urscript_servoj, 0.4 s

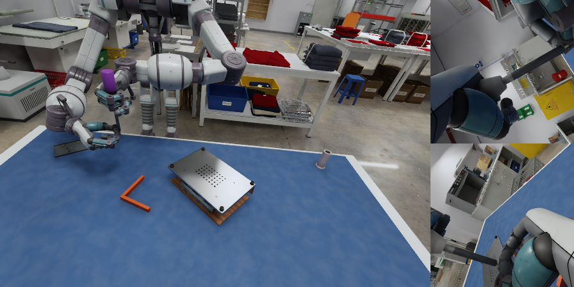R joints 36 18 -30 79 101 -52 27, 701 66 989, -34 94 -4, 91 32 -25, 0, tips 24 49 133, 28 64 135, 9 54 83. L joints 67 35 -81 112 -24 -84 3, 749 122 1136, 68 73 -5, -73 68 -4, 0, tips 48 -74 129, 29 -47 86, 8 -47 84. Torso joints 567. Base. Camera 1327 406 1461, -80 2 -60, -5 99 10
servoj([0.6294, 0.3228, -0.5270, 1.3730, 1.7547, -0.9075, 0.4731]) # right
rq_move(255) # right
set_thumb([0.024, 0.049, 0.133]) # right
set_index([0.028, 0.064, 0.135]) # right
set_middle([0.009, 0.054, 0.083]) # right
servoj([1.1749, 0.6146, -1.4198, 1.9490, -0.4248, -1.4720, 0.0515]) # left
rq_move(255) # left
set_thumb([0.048, -0.074, 0.129]) # left
set_index([0.029, -0.047, 0.086]) # left
set_middle([0.008, -0.047, 0.084]) # left
set_torso([0.567])
set_base([0.000, 0.000, 0.0000])

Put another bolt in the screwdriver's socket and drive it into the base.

servoj([0.6283, 0.3229, -0.5268, 1.3731, 1.7551, -0.9075, 0.4727]) # right
set_thumb([0.024, 0.047, 0.133]) # right
set_index([0.028, 0.067, 0.135]) # right
servoj([1.1747, 0.6153, -1.4153, 1.9518, -0.4147, -1.4719, 0.0520]) # left
set_thumb([0.046, -0.078, 0.128]) # left
set_index([0.031, -0.057, 0.071]) # left
set_middle([0.008, -0.057, 0.073]) # left
